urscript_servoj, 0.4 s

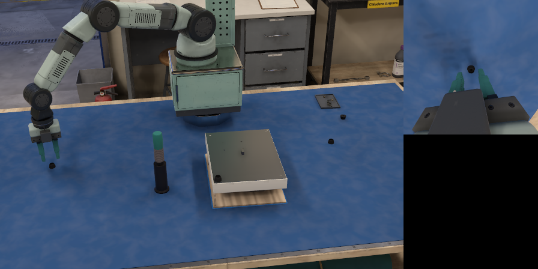R joints 64 68 3 70 -4 43 -72, 279 -562 48, 0 0 -100, 21 -98 0, 36. Camera 1823 -196 1024, -85 8 -52, 11 99 -3
servoj([1.1158, 1.1838, 0.0511, 1.2135, -0.0709, 0.7494, -1.2645])
rq_move(158)

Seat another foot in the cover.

servoj([1.1171, 1.2435, 0.0504, 1.1773, -0.0731, 0.7260, -1.2663])
rq_move(169)
